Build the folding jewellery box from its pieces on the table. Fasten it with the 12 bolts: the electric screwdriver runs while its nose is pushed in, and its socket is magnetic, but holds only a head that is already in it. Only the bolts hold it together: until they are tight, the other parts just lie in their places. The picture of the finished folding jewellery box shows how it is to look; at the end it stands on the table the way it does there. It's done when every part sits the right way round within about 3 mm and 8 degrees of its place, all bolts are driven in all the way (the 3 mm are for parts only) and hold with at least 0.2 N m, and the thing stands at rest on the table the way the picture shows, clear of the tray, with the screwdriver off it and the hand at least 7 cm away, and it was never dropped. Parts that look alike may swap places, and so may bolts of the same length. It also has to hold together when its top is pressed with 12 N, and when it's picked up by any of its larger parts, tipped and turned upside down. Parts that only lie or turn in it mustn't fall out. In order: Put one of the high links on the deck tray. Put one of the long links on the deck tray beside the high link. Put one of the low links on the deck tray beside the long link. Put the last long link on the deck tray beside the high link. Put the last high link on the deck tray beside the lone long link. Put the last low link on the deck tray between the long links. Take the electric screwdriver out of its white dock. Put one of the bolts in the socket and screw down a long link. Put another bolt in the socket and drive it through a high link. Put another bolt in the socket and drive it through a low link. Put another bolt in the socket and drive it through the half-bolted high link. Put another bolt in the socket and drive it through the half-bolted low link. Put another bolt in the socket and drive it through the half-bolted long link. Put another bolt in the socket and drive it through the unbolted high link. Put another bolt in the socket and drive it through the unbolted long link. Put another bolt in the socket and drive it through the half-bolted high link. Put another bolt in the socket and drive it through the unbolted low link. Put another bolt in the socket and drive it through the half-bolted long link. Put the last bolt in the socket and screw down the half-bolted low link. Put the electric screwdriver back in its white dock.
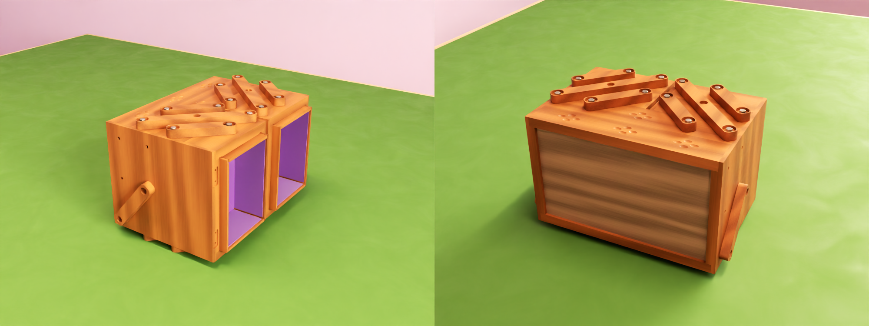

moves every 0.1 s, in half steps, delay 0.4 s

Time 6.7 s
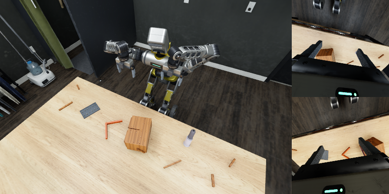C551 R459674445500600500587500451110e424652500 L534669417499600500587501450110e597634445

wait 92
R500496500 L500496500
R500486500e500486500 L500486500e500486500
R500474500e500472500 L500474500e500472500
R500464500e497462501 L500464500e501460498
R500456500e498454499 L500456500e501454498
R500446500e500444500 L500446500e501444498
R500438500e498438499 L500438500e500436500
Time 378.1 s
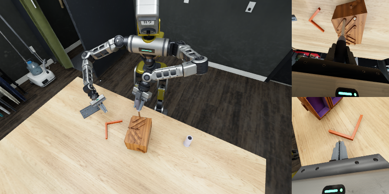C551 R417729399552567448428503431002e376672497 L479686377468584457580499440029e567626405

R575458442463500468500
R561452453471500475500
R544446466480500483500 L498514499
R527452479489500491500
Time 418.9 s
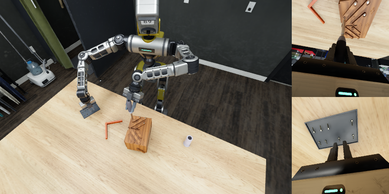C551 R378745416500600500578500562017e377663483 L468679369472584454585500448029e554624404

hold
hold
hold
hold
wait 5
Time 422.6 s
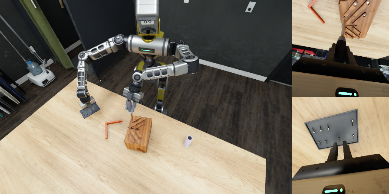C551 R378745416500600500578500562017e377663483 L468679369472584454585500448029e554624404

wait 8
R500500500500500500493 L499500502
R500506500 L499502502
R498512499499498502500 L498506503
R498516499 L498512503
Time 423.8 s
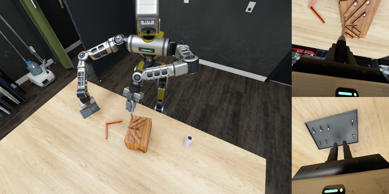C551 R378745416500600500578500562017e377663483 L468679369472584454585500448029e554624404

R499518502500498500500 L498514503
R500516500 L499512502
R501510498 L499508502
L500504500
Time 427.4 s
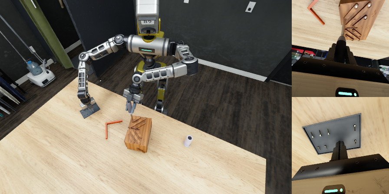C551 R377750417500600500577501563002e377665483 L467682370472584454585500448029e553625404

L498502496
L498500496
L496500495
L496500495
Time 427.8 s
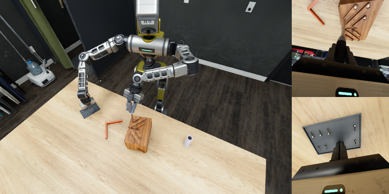C551 R377750417500600499577501563002e377665483 L468682370472584454585500448029e554625404

L496500495
L496500495
L498502496
L500504500
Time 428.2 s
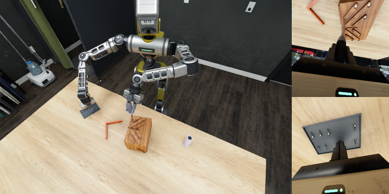C551 R377750417500600499577501563002e377665483 L467683369472584454585500448029e553626404

L502506501
L502504504
hold
L499500502
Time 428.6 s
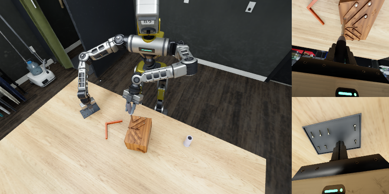C551 R377750417500600499577501563002e377665483 L467683369472585454585500448029e552626404

hold
hold
hold
hold
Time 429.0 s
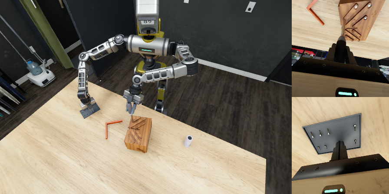C551 R377750417500600499577501563002e377665483 L467684370472584454585500448029e553626404

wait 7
R499500502 L500500500
R500488500 L500502500
R508468495497492498500 L502504501
R523450486492476493500 L502506501
R537448478486460489500 L500510500
R544462473480446486500 L500514500
R548474471474438484500 L500514500
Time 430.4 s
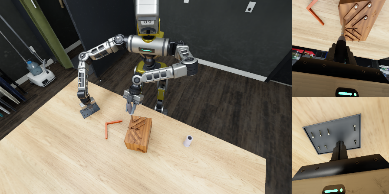C551 R377749417500600499577501564002e377664484 L467684370472584454585500448029e553626404

R548480471471438487500 L500512500
R547484472467438492500 L500512500
R550488472466438494500
R550488472464440494500 L500512500
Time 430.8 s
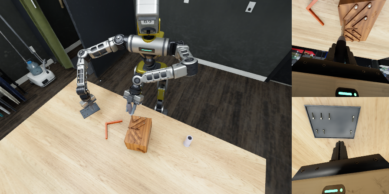C551 R384739413508599490556503583002e375661487 L467685370472584454585500448029e553627403

R549488469460442497500 L499512502
R549488469458442500500
R551486470456444504500 L499512502
R551486470455446505500 L500514500503500499500
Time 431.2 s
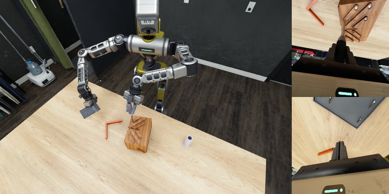C551 R395735407524594475513522597002e375662489 L467685370472584453585500448029e553627403

R551488470451448508500
R551490470450450509500
R550488472449454511500e507520497
R547486472446456512500 Le497500501
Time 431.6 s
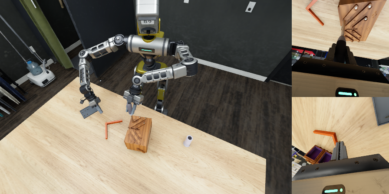C551 R406732401538583460473551582002e375665491 L467685370472584453585499448029e553627403

R548486471444458515500 L500512500
R548486471443460517500
R548486471440464518500
R547486472439468519500
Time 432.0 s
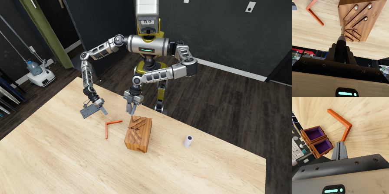C551 R417729394551569448445572542002e377669490 L467686370472584453585499448029e553627403

R549484473438470521500 L500514500
R549480473437474523500
R549480473436478525500
R548476475434480523500
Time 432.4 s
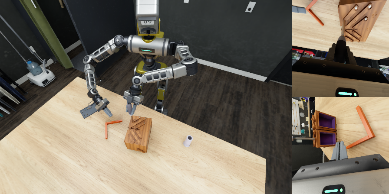C551 R428726388561551439431572491002e381678490 L467686370472584453585499448029e553626404

R545472476434484523500 L500514500
R540466477443490521500
R534456478455494517500 L502514501
R525454485469496512500
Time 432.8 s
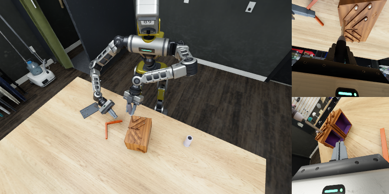C551 R439721383567530432427544448002e389691489 L467686370472584453585499448029e552627404

R513466494487498506500
R503480499 L500514500
R498492499
L500514500
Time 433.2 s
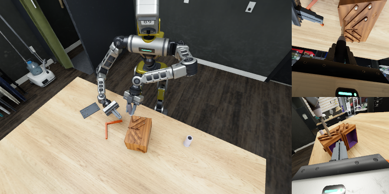C551 R448714378570511429428506430002e399701488 L467686370472584453585499448029e553627404

hold
hold
hold
hold
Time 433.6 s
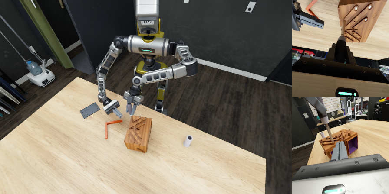C551 R449708377570509429429500430002e398700487 L467686370472584453585500448029e553627404

L500514500
hold
hold
hold
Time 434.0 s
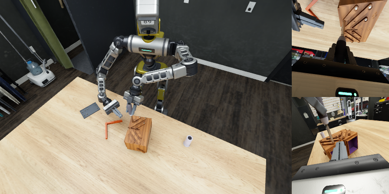C551 R449708377570509429429500430002e398700487 L467686370472584453585500448029e553627404

L500514500
hold
L500516500
hold
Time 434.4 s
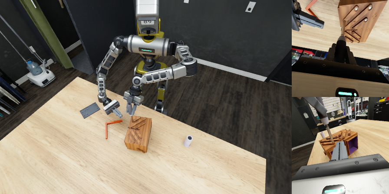C551 R449708377570509429429500430002e398700487 L467687370472584453586500449029e552627404

hold
L500512500503498499500
L502502501503494499500
L502496501502494501500
L501496503
L499490502
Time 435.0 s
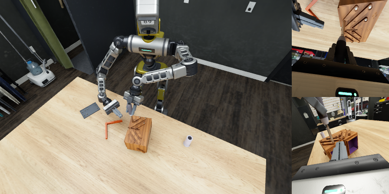C551 R449708377570509429429500430002e398700487 L467687370472584453586500448029e553627403

L499478502501500498500
L492458505
L476442509500504500500
L456436511500508500500
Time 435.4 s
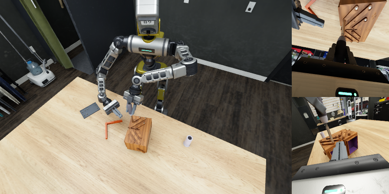C551 R449708377570509429429501430002e398700487 L467686370473584453587500451029e552626404

L437444516500510500500
L430460519500510500500
L435480519499508502500
L452496513
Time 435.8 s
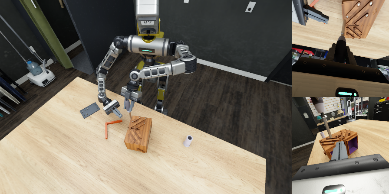C551 R449708377570509429429500430002e398700487 L464676371473585454586500449029e550623405

L477512507497502501500
L493516503
L499508502
L499500502
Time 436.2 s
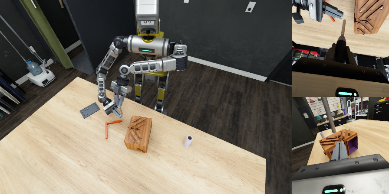C551 R449708377570509429429500430002e398700487 L449669375470585456582500443029e539620407

hold
hold
hold
hold
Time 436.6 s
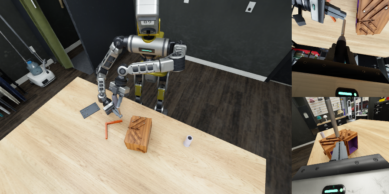C551 R449708377570509429429500430002e398700487 L448671375469584455582500443029e536622407

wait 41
R500496500
R501490498
R499484497
R499484497
R500484500
R502486501
R502488501
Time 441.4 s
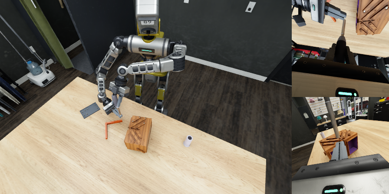C551 R449707377570509429429500430002e398700487 L447671375469584455582500443029e536622407

R502486501
R500484500
R500486500497498498500
R500488500
